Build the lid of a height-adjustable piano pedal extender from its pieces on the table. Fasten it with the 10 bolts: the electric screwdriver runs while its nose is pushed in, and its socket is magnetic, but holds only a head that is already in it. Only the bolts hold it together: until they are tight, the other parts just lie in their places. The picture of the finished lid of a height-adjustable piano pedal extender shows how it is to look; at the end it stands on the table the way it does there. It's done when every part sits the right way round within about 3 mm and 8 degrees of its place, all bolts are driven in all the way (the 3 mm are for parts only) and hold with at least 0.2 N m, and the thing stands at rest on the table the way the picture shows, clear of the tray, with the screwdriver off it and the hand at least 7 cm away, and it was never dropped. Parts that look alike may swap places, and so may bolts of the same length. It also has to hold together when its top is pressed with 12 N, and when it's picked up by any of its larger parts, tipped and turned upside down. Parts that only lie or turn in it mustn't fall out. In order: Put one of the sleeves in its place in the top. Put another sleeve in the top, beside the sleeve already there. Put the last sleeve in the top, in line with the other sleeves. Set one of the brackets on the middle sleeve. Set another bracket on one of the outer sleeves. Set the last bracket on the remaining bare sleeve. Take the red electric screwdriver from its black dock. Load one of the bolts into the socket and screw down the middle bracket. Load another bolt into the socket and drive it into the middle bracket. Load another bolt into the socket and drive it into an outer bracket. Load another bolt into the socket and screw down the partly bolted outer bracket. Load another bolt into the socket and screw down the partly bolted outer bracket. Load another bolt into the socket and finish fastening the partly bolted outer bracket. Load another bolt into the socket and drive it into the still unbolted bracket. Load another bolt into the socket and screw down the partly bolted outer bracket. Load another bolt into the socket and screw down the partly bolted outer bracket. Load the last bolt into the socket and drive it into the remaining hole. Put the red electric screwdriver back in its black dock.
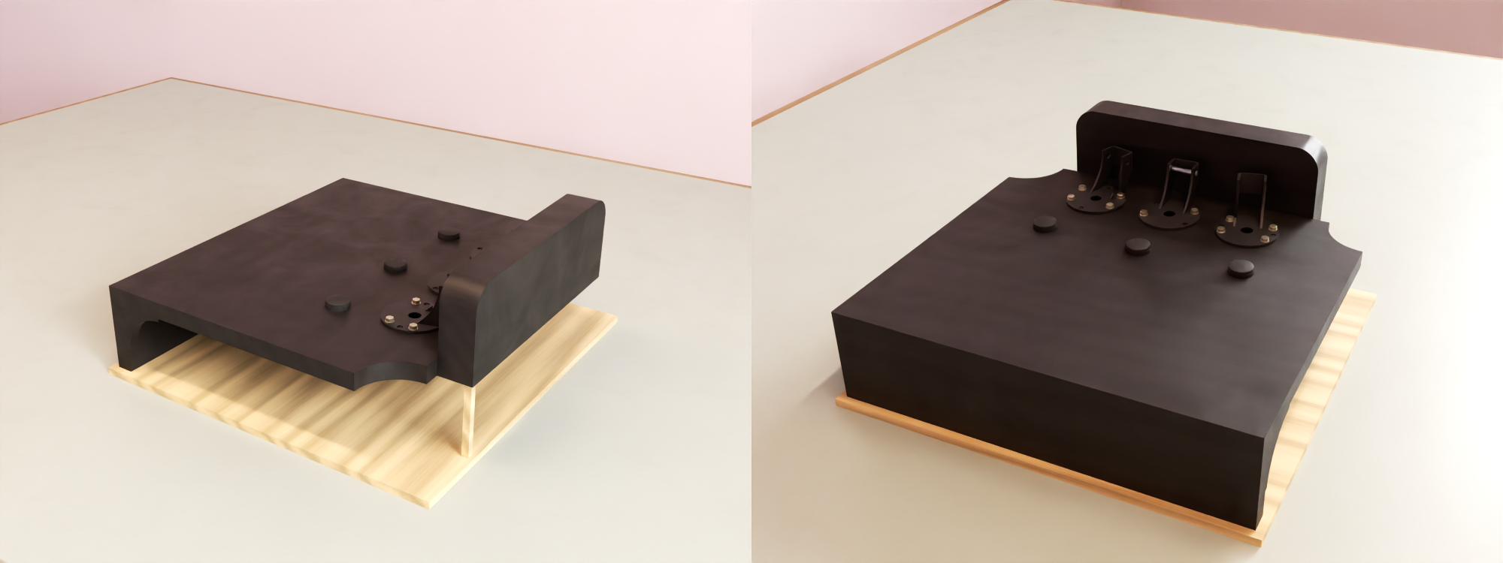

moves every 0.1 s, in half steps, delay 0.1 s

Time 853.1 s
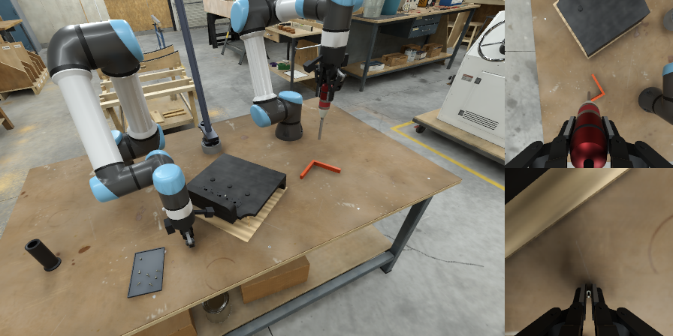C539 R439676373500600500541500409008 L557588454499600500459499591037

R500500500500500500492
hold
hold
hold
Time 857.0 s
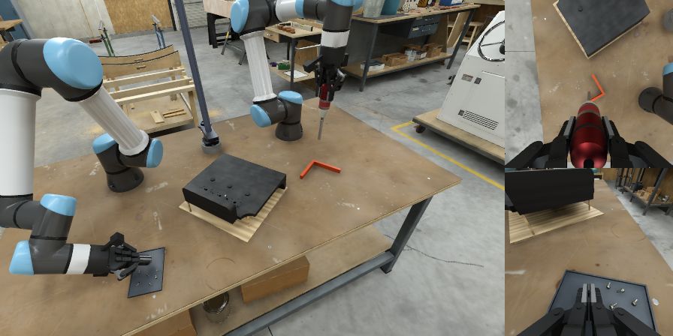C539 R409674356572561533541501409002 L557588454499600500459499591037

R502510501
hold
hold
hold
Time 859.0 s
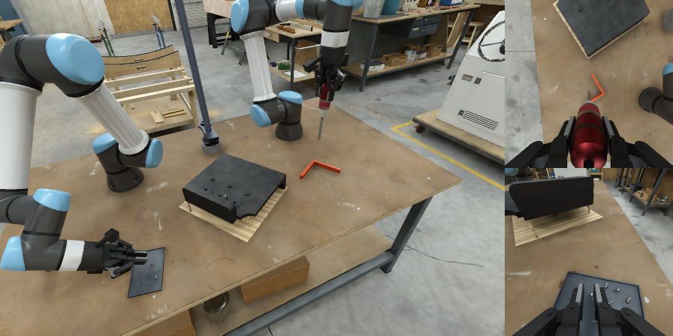C539 R407667355572562532541500409014 L557588454499600500459499591037

R498494499
R500498500
hold
hold
hold
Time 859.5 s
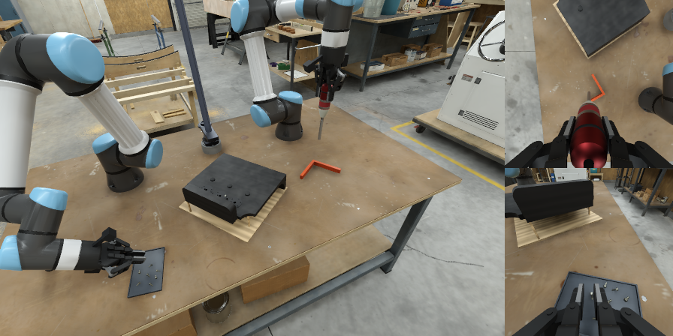C539 R406666355572561532541500409014 L557588454499600500459499591037

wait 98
R500500500500500500495
R499500497499500504500
R497498497496498507500
R496494494491494514500
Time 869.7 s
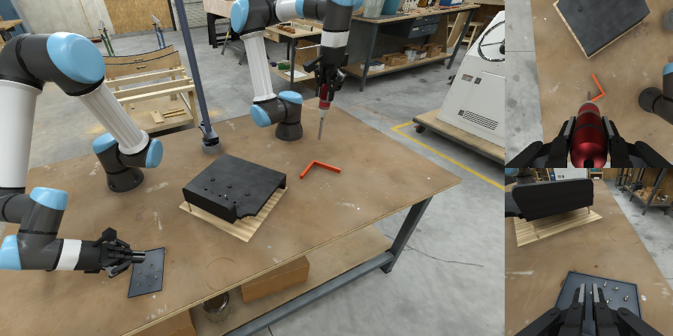C539 R406666355570564532541500409008 L557588454499600500459499591037

R493494489487492521500
R492492487483490526500
R490492486481488527500
R490492484481488527500
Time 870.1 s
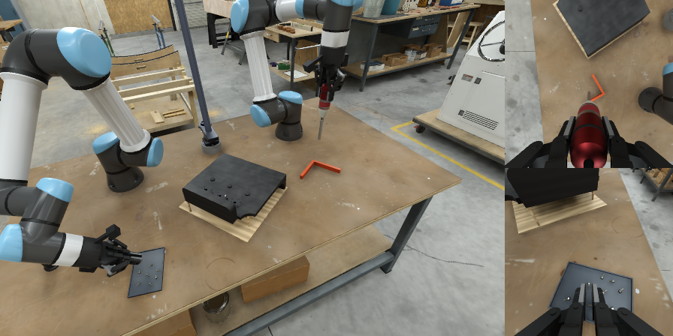C539 R404665352556578528548497413008 L557588454499600500459499591037

R490492484482490528500
R491490482482490530500
R489490482480490529500
R489488482480490529500
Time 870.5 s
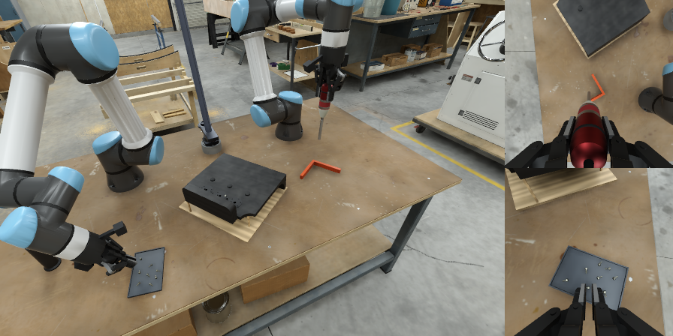C539 R402663348536591520556496417008 L557588454499600500459499591037

R490490484482490528500
R490488484482488528500
R492488487481490527500
R492488487481490525500
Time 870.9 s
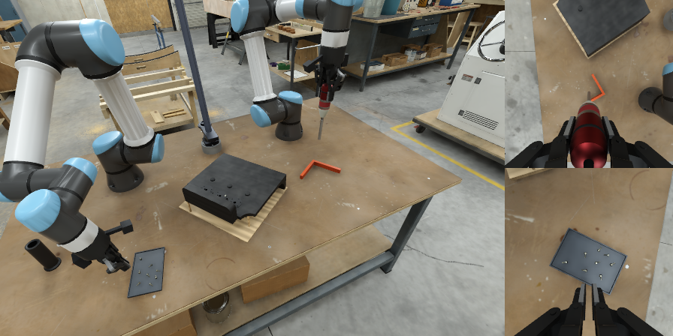C539 R400660345515598509563497422008 L557588454499600500459499591037

R494492487486492523500
R495494490490494518500
R498496493492496512500
R499498496493498508500
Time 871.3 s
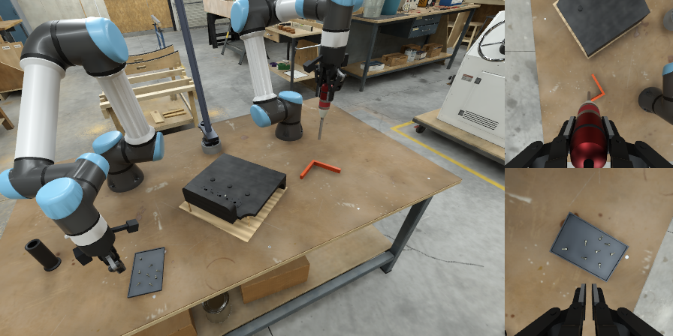C539 R398659342502600501567500425008 L557588454499600500459499591037

hold
hold
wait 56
R503504503
R509512511499502502500
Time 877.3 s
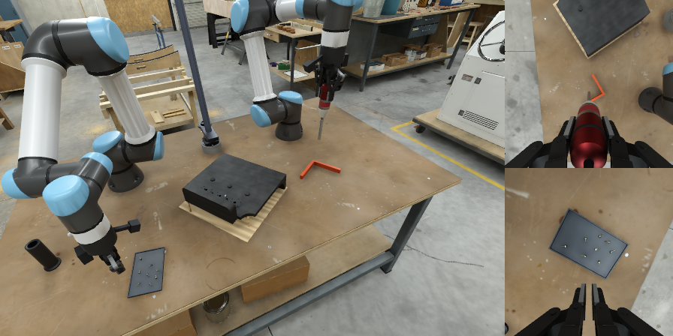C539 R398659342500600499567500426008 L557588454499600500459499591037

R516522522497506503500
R527534534496512507500
R534540538496514507500
R532538536494512506500
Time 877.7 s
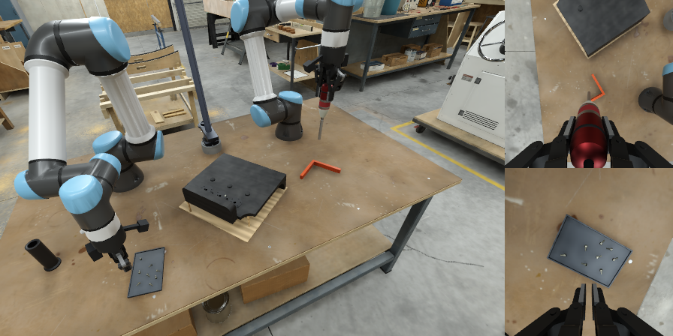C539 R403664348496600498562500422008 L557588454499600500459499591037

R526532530494510506500
R520524523496506505500
R512516514497504501500
R504506506
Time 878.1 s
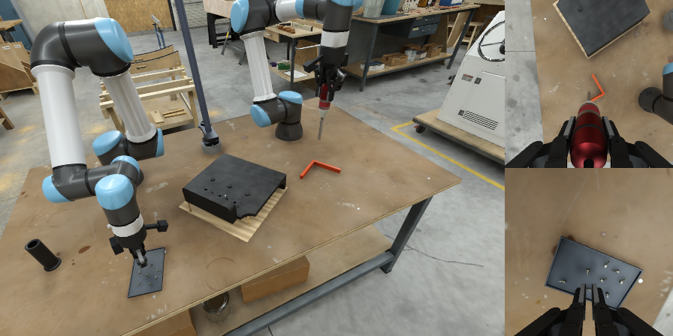C539 R408671354492600495557500418008 L557588454499600500459499591037

hold
hold
R500500500
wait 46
R498504499
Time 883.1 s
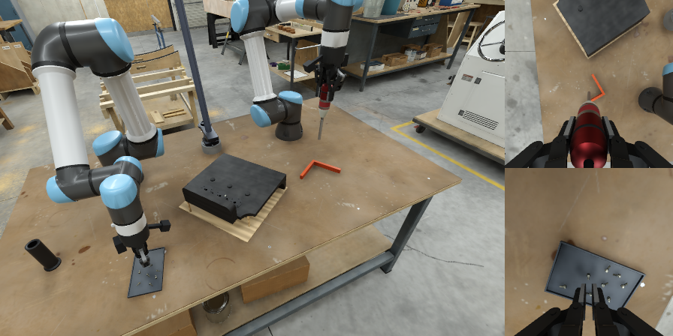C539 R409671354492600494557500418008 L557588454499600500459499591037

R498510499500502500500
R497512501
R498512499500502500500
R498510499500502500500
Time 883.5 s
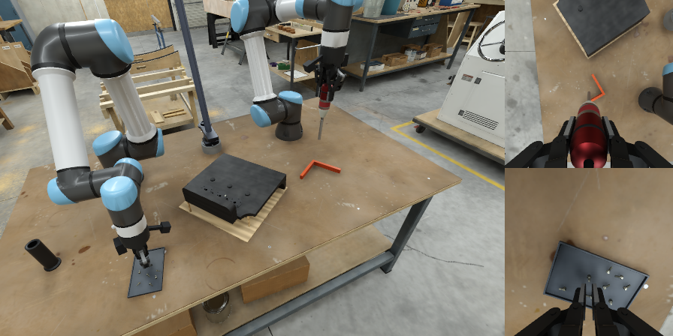C539 R408673354492600494555500417008 L557588454499600500459499591037

R498510499
R500510500
R499508502
R501506503
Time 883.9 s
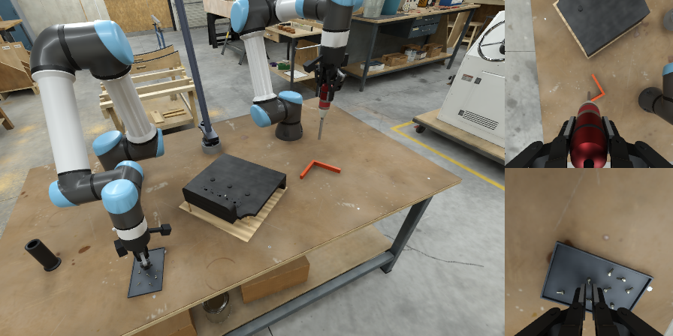C539 R408675354492600495555500416008 L557588454499600500459499591037

R500504500
R500504500
hold
R500502500
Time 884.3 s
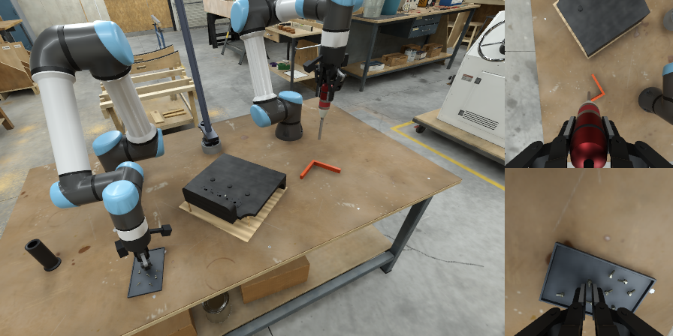C539 R408676354492600495555500416008 L557588454499600500459499591037

R498502499
R498504499
hold
R500504500
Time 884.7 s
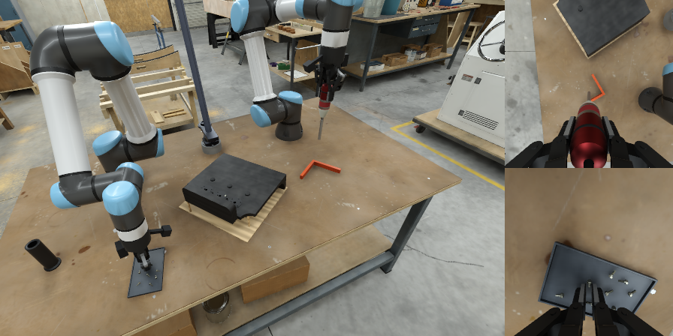C539 R408677354492600495555500416008 L557588454499600500459499591037

hold
R500500500
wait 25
R500500500503500499500
R501500498504502493500
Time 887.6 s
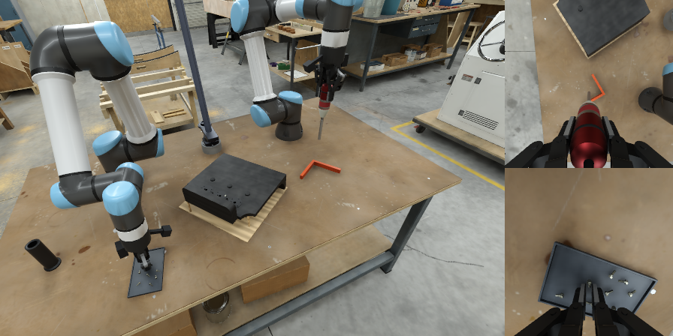C539 R408677354492600495555500417008 L557588454499600500459499591037

R501500498504502493500
hold
hold
hold
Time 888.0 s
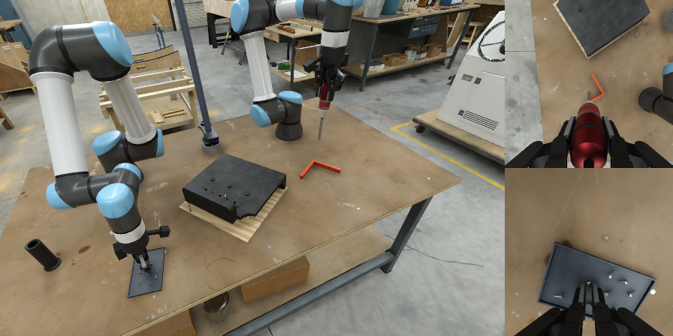C539 R408677354496600497554500416008 L557588454499600500459499591037

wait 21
R500500500500500500492
hold
hold
hold
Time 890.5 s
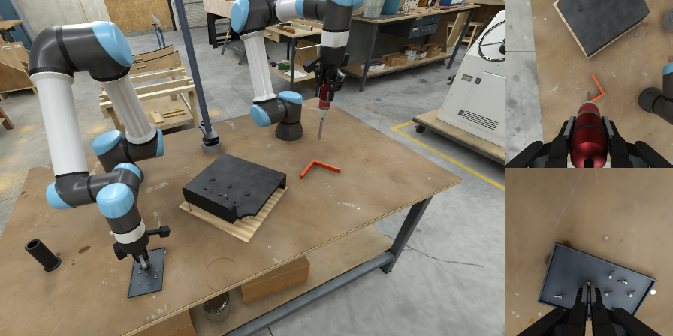C539 R408677354496600497554500416002 L557588454499600500459499591037

hold
hold
hold
hold
R500500500500500500506
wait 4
